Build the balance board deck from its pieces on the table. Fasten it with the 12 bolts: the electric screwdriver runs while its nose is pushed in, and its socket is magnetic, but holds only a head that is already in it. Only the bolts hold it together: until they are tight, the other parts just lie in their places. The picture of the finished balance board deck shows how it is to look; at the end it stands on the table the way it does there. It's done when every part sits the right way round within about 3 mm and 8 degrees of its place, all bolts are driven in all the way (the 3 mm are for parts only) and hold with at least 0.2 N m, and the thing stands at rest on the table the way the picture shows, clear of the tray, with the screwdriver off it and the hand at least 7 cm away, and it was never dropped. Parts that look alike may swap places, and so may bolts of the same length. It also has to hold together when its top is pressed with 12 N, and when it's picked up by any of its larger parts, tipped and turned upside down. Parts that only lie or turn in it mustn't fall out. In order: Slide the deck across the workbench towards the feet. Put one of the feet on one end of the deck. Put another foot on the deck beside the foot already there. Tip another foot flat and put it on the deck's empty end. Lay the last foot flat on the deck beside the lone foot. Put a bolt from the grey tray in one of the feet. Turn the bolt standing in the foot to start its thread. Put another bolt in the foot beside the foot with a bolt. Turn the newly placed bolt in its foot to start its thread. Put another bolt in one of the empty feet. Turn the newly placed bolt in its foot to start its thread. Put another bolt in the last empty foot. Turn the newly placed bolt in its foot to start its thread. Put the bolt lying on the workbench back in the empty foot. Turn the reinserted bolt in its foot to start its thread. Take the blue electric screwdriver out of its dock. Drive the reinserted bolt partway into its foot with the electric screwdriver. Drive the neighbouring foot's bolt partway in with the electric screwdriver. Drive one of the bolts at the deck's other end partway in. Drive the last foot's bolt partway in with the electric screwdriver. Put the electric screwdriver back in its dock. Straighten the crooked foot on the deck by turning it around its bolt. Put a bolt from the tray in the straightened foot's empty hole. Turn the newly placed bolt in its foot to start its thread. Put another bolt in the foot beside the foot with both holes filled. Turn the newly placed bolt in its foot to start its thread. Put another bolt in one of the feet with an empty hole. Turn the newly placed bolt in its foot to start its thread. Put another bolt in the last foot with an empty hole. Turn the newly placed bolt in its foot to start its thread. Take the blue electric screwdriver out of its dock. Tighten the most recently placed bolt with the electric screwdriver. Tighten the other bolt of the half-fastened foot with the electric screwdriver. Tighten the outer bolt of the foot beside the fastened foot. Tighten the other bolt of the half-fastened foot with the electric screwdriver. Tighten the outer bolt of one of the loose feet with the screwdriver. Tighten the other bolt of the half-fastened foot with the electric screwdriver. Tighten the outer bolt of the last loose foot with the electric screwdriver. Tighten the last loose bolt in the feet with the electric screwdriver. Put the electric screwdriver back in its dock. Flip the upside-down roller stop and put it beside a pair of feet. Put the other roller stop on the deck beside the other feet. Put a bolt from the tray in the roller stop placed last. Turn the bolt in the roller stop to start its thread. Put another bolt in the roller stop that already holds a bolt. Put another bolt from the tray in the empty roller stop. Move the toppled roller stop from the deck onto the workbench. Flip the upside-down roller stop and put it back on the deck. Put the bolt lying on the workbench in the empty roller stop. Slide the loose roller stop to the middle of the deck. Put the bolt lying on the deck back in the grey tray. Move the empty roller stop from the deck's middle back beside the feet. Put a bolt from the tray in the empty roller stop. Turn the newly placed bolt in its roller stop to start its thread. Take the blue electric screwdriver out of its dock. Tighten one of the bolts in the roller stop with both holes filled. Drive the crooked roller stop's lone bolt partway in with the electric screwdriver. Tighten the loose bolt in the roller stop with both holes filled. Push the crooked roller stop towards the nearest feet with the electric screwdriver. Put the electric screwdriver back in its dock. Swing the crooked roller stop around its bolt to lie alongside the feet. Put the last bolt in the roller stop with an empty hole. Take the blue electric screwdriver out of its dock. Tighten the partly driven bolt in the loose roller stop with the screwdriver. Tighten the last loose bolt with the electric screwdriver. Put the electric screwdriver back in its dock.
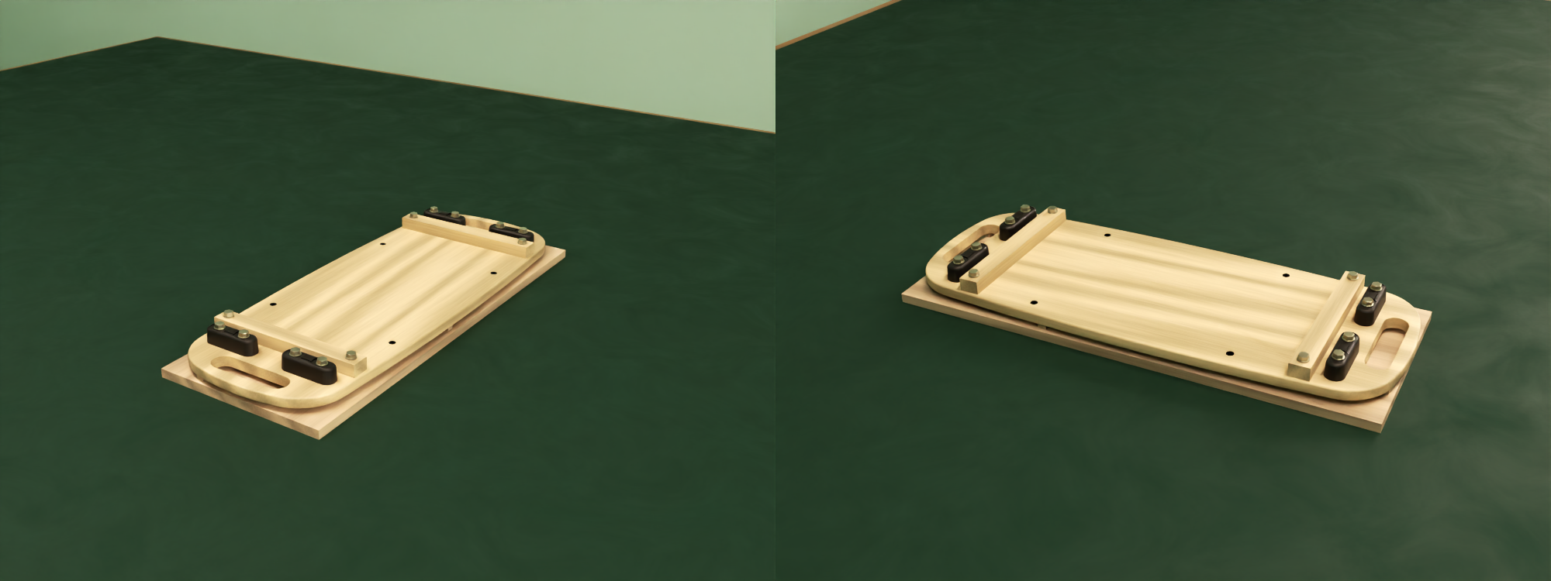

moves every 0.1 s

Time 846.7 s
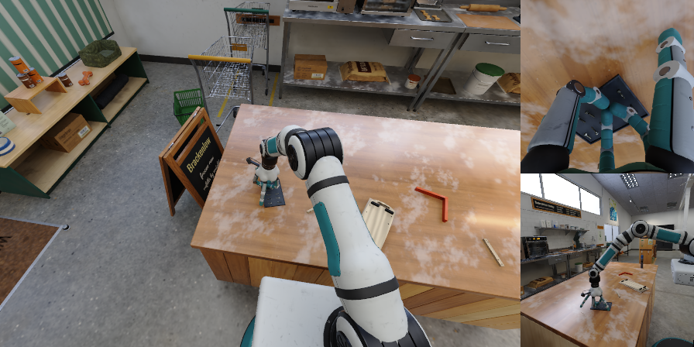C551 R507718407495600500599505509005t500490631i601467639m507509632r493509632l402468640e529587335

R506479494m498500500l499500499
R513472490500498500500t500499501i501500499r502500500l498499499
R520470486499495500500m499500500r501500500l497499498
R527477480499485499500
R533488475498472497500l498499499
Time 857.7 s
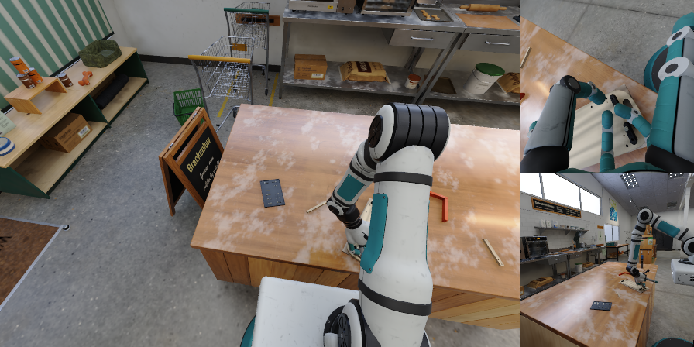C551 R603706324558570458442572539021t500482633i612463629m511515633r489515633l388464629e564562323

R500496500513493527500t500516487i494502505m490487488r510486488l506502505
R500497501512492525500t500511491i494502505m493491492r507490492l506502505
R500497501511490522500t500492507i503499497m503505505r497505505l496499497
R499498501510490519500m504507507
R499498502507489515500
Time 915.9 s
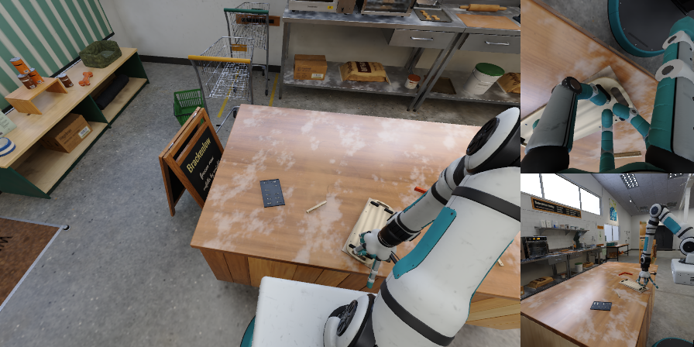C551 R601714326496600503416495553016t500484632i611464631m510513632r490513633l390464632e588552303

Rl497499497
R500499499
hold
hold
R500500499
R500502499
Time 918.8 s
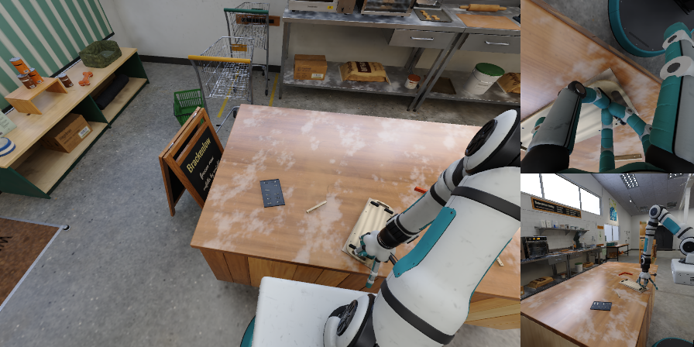C551 R601716325496600504415495553003t500491633i606465635m506508633r493508633l394465635e589554304

R500500501m500499500
R500500501500512500500
R500500500499532501500
R500500499498545502500l500500501
R500500499498549502500
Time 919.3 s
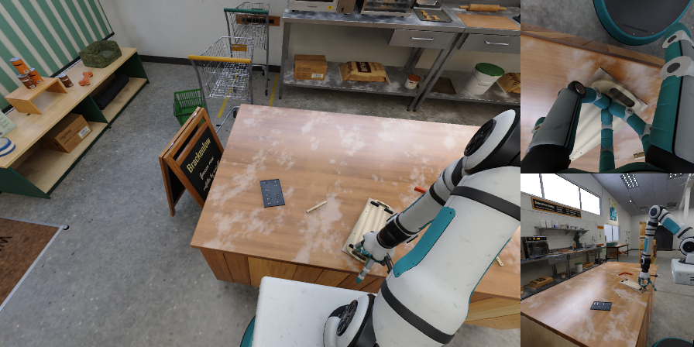C551 R601716326496600504443495582003t500491633i606465635m506508633r493508633l394465635e589554305

R499500499498550501500t500502499
R499499500498551501500l499500499
R500499500498551502500l498500498
R500499500498550502500
R500500499498550502500
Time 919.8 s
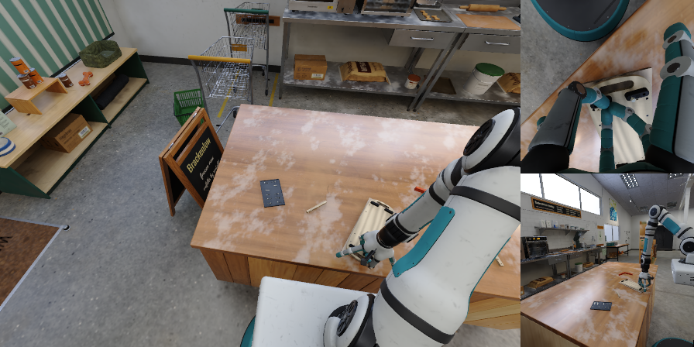C551 R601716326496600503533498594003t500492632i606465635m506508633r493508633l395466636e589554305

R499500499498550502500
R499500499498551502500
R500500500498551501500
R500500499498552501500
R500499499498553502500
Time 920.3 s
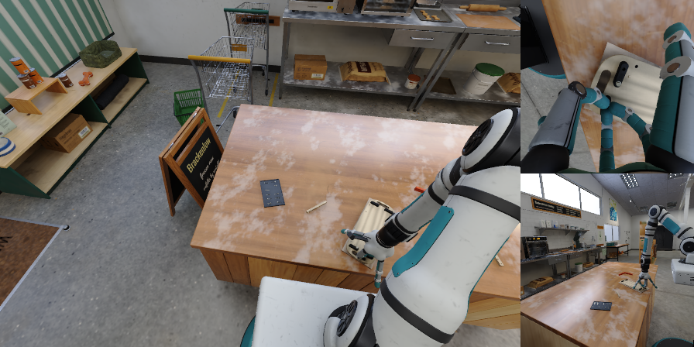C551 R601716326497600503596502527003t500492632i606465635m506508633r493509633l396466637e589554305

R500499499498553502500
R500500500498553502500r501498499
R499500500498553502500
R500500499498552502500
R500499499498552502500t500501499
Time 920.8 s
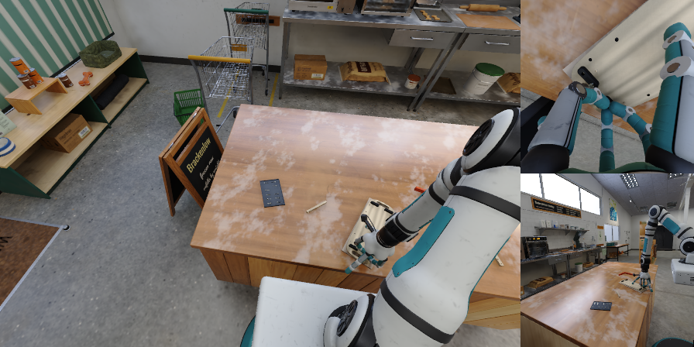C551 R601716326495600503575505434003t500492632i606465635m507508633r493509633l396466637e589554305

R500499499498553501500
R500500499497553501500
R500500499498553502500m498499499
R500500499498553502500
R500500499498553502500
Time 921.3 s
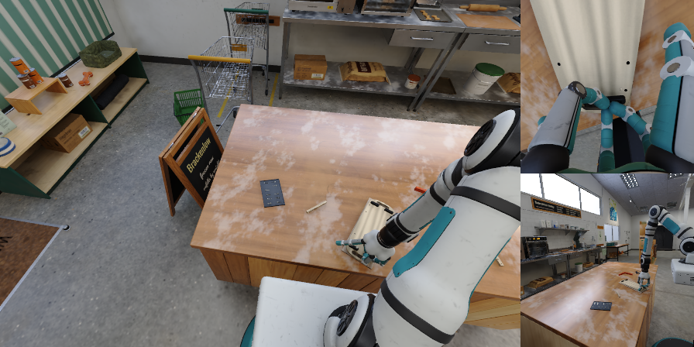C551 R601716326495600503486503401003t500492632i606465635m507508633r493508633l396466637e589554305

R499500499498549501500m499500499r501499499l496499497
R499499499498530501500t500501500r500499500l499499499
R499499499499507500500t500499500m500501500r500501500l500500501
R499498499501482499500m500501500r499501500
R499497499502462499500t500499500m501501500
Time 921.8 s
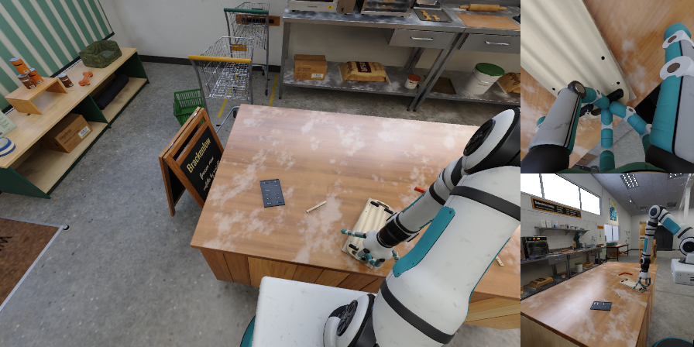C551 R601716326495600503453501412005t500491632i606465635m507508633r493509633l395466636e589554305

R500495499502452499500t500499500m501501500r499502500
R501494499502450498500t500497500m502503500r498503500
R501492499503450498500t500493500i502499498m503505500r496506500l496498496
R500492499503449499500t500498500i505499497m500501500r500501500l494498495
R500492499502449499500t500496500i505499496m501502500r499502500l492497494
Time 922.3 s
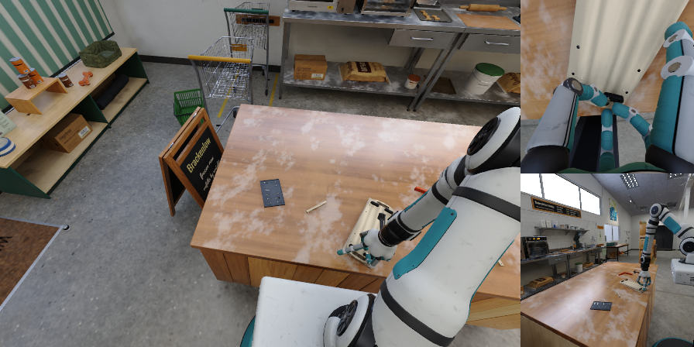C551 R601712326496600503542505409014t500486632i608465633m510512633r490513633l397467638e587551303

R500494500502450498500i505499496
R499495501502450498500l496499496
R499497501502449498500l495498496
R499498501501449498500
R499498501501449498500
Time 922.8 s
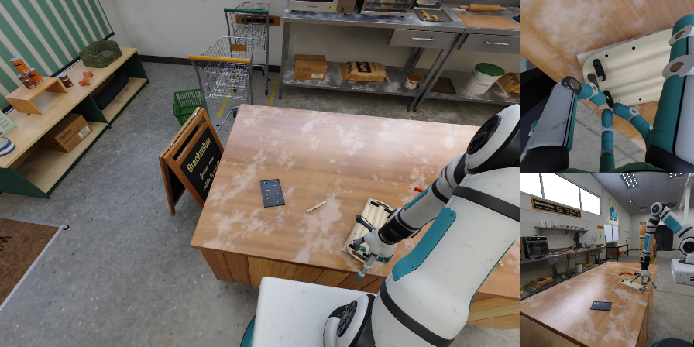C551 R601710327497600502598504482016t500484632i612464630m510513633r490513633l389464630e586550302

R499497501501450499500
R499498501501450499500
R499498501501449498500
R498498501501449498500
R498497501501450499500
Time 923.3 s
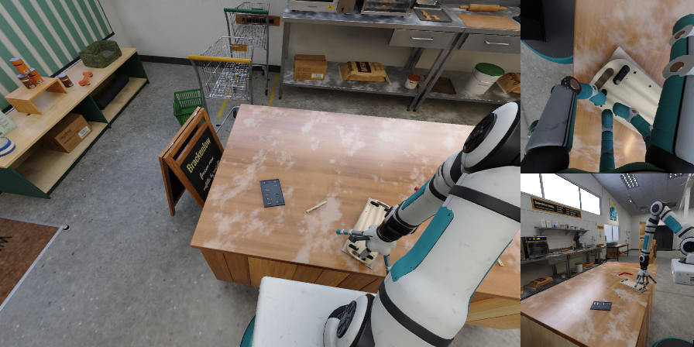C551 R600709328498600501571500570017t500484632i612464630m510513633r490513633l388463630e584549302

R499498501501450499500
R499498501501449499500
R499498501501449499500
R499498500501450499500
R499498500500450499500
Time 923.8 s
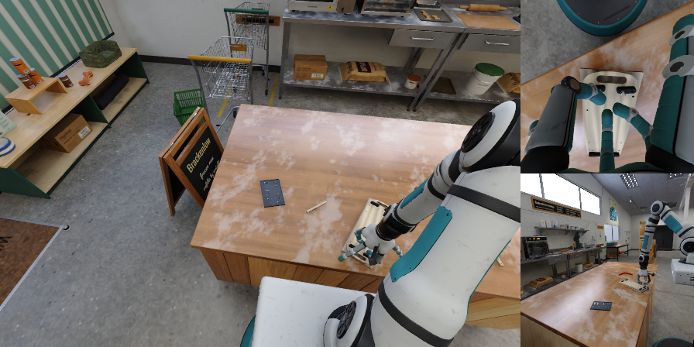C551 R600709329499600502485498599017t500484632i612464630m510513633r490513633l388463630e583549302

R499498500500449499500
R499498501500449499500
R499498501500450499500
R499498501500451499500
R499498501500454499500
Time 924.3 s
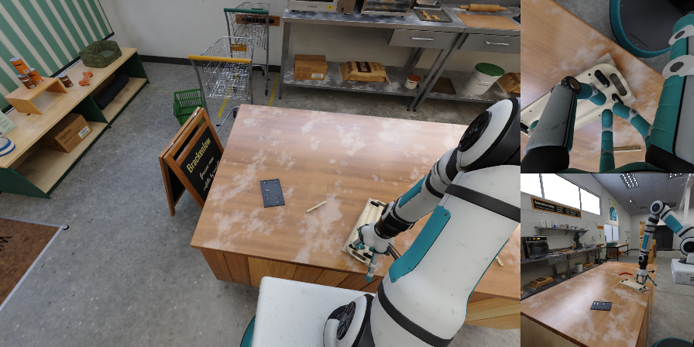C551 R599708329500600501411500546017t500484632i612464630m510513633r490513633l388463630e582548302

R499498500500461500500
R499498500500472500500
R499499500501483500500
R500499499501492500500
R500500498500498500500
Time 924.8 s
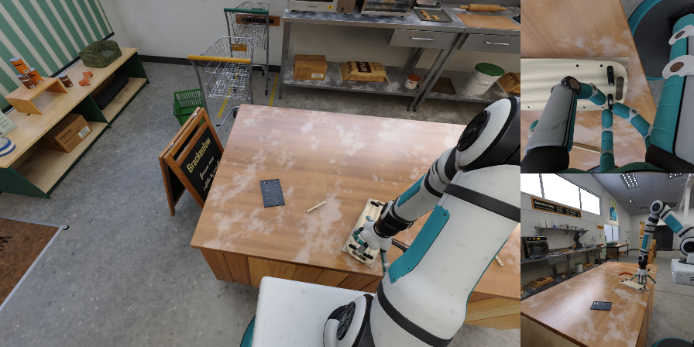C551 R599708330500600501400500501017t500484632i612464630m510513633r490513633l388463630e581548302

hold
hold
hold
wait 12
R502501497501510501500
R505506493501525502500
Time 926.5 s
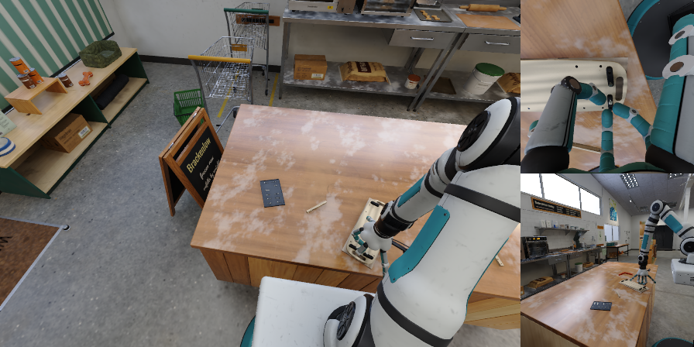C551 R599708330499600501400499507017t500484632i612464630m510513633r490513633l388463630e582548302

R506509489501534503500
R506510490501535503500
R504509492501526502500
R502508496501512501500
R500505498500503500500
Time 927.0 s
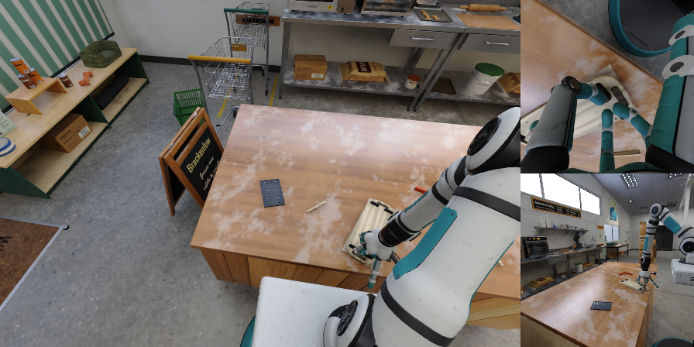C551 R601713326496600504415495553017t500484632i612464630m510513633r490513633l388463630e588552303

hold
R500500500500500500500
hold
R500499499
hold
R500501499
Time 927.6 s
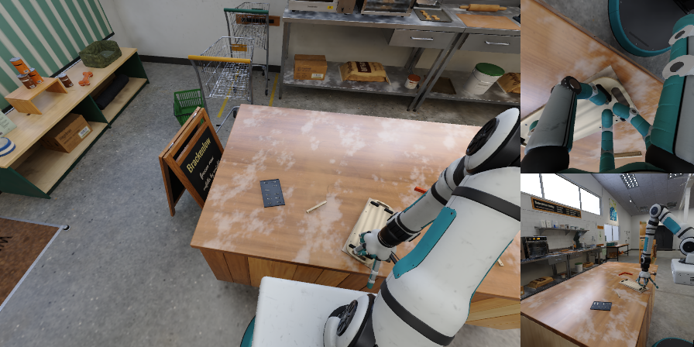C551 R601714326496600504416495553017t500484632i612464630m510513633r490513633l388463630e588553303

R500503499
R500504499
R500503500
R500502500
hold
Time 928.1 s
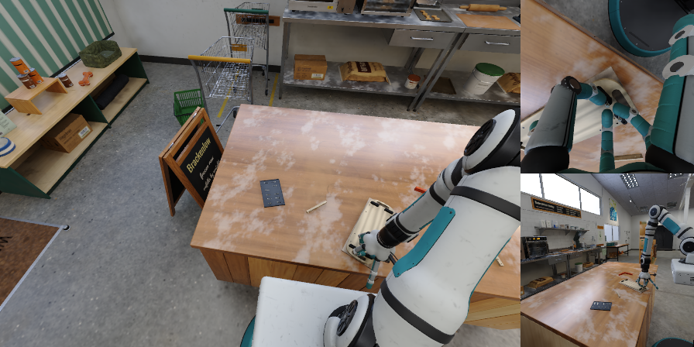C551 R601716326496600504416495553017t500484632i612464630m510513633r490513633l388463630e589554305

hold
Rm499499500r501499500
Rt500504500m497496500r503496500
Rt500505500m496496500
Rm496496499r503496499
Rt500505500m496495499r503496499
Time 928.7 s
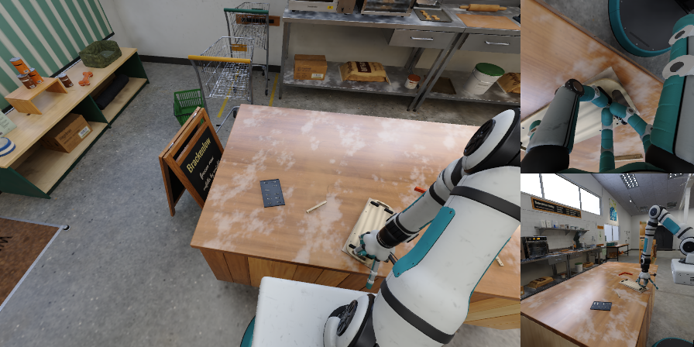C551 R601716326496600504416495553007t500488632i612464630m507509633r493509633l388463630e589554305

Rt500505500m496495500r503496500
Rt500505500m496495501r503496500
Rt500501499m499499498r501500499
Rt500501498i498500502m499499497r501499498l502501502
Ri496501504l504502503
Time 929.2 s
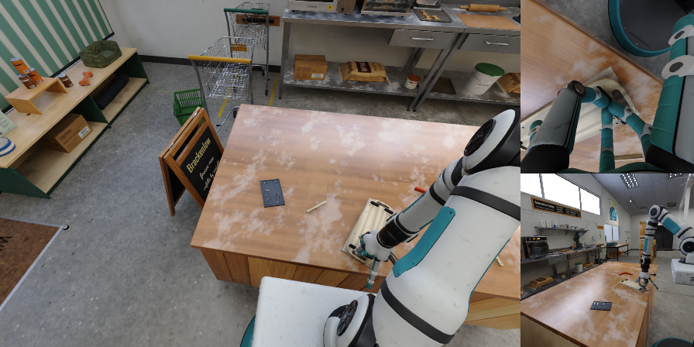C551 R601716326496600504416495553003t500490633i612464630m506507633r494508633l388464630e589554305

Ri495502504l504502504
Ri497501503l504501503
Rl503501503
Ri498501501
Ri499500500
Rl500500499
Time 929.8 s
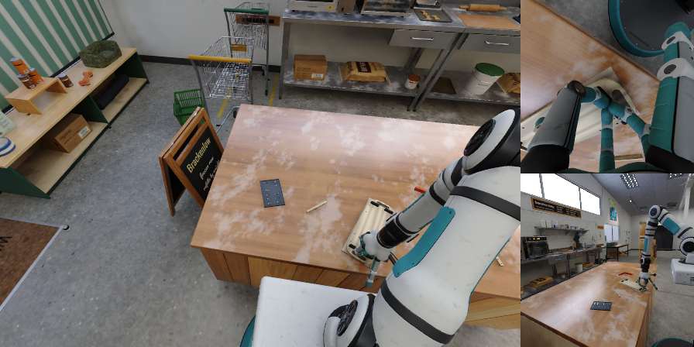C551 R601716326496600504416495553003t500490632i606466635m506507633r494508633l393465635e589554305

Ri499500501l498499498
R500500499500512501500l499500499
R499500499499533501500r500499499l501500501
R499499498498547502500
R500499498498552502500
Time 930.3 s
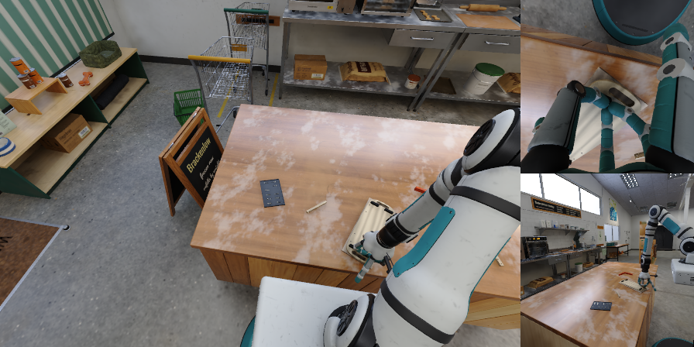C551 R601716326496600504437495577003t500490632i606466635m506507633r494508632l393465634e589554305

R500500499498552502500
R499500499498551502500
R500499499498551502500m499498499
R500499499498551501500
R500500500497550501500
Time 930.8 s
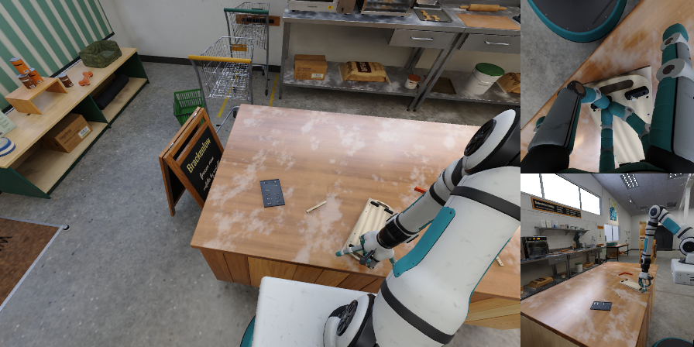C551 R601716326496600504528497596003t500491632i605466636m506507633r494508632l395465636e589554305

R499500500498550502500
R500500499498550502500
R500499499498550502500
R500499499498550502500m498499499r501499499
R500499499498551501500
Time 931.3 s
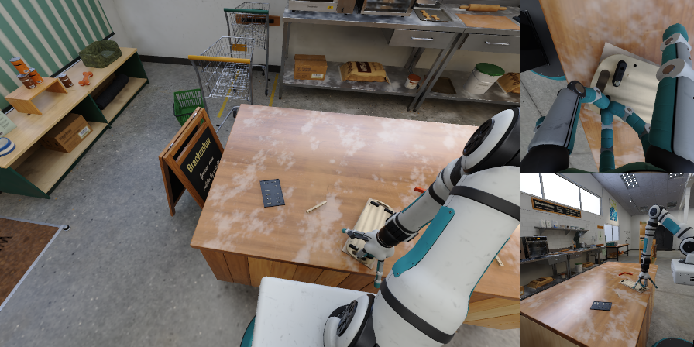C551 R601716326496600503597503526003t500491632i605466636m506506633r494508632l395465636e589554305

R500500499498551501500
R499499500498551502500
R500499499498552502500
R500500499498553501500
R500500499498553501500
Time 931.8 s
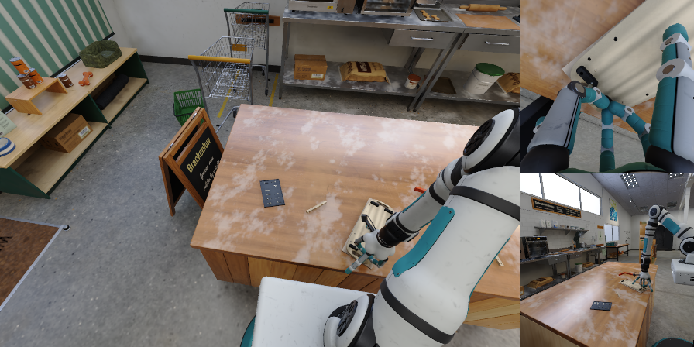C551 R601716326496600503575505434003t500491632i605466636m506506633r494508632l395465636e589554305

R499500499498553502500
R500500499498553502500
R500500499498552501500r500498499
R499499499498552501500m497500498
R499499499498553502500
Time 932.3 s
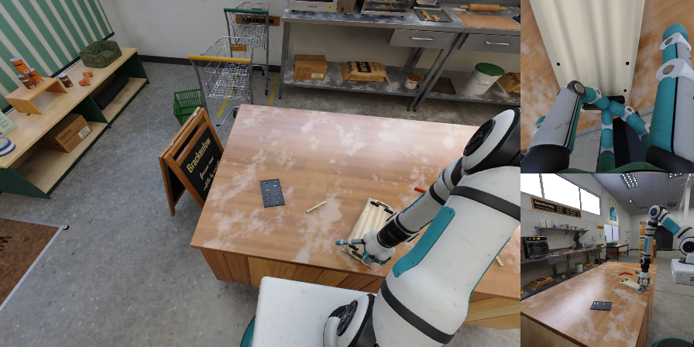C551 R601716326496600503487503401003t500491632i605466636m506506633r494508632l395465636e589554305

R500500499498550502500m498500499
R500499499499531501500m500499500r501500500
R500498499500508500500t500499500m501500501r500501500
R500498499501483499500
R500497499501464498500t500499500m501501500r499502500
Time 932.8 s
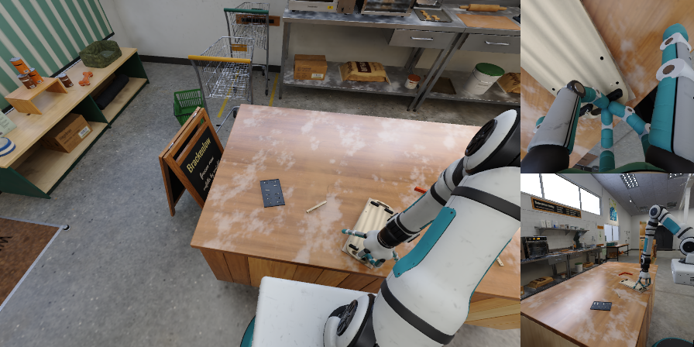C551 R601715326495600504452501412004t500490632i605466636m506507633r494508632l395465636e589554304

R500495499502455498500t500498500r499502500
R500494499502452499500t500496500i502499498m503504500r498503500l498499498
R500493499502451499500t500493500i505499496m504507499r496506500l495499496
R500491499502451498500t500499501i506498495m501503500r499501501l494498495
R501491498502451498500t500497501m501503500r498503501
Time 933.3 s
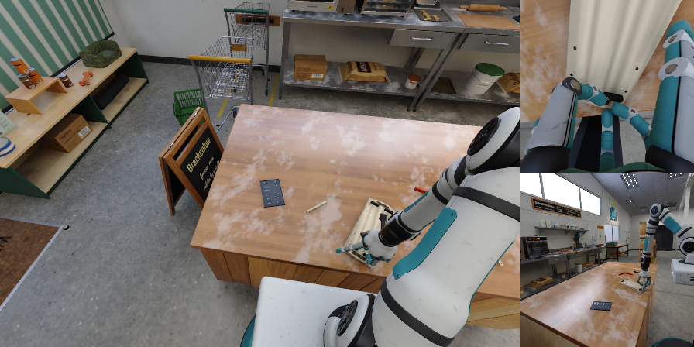C551 R601712326496600503538504407015t500484632i609465632m509512632r491513632l391464632e587551302

R502492496501451498500t500499500i503499497r500501500l497499497
R505493492500451498500
R507493490500452497500l499500499
R507494490500457497500i501500499l497499497
R506495491499463498500
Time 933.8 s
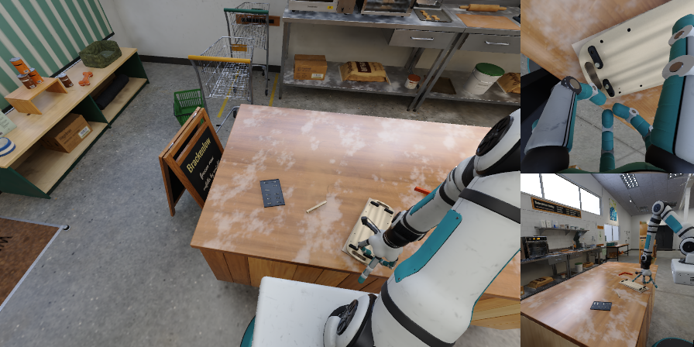C551 R604709322499600501596501471016t500484632i612464630m509513633r491514632l390464632e586548299

R505496493499474499500r500500501
R503497496499484499500
R501499498500492499500
R500500499500498500500
hold
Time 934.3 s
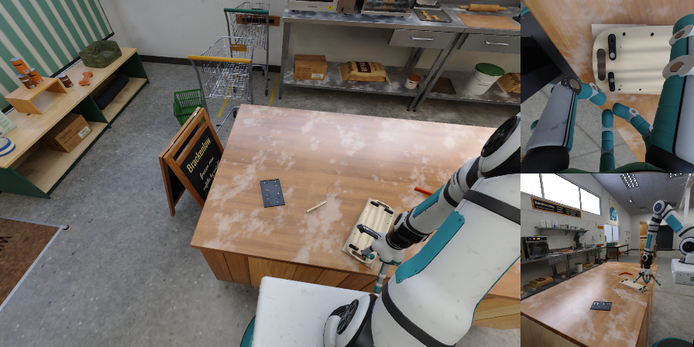C551 R606708320500600500600500499016t500484632i612464629m509513633r491514633l388464630e586547298

R500499499
hold
hold
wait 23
R488499508500499500500
R473499521500498500500
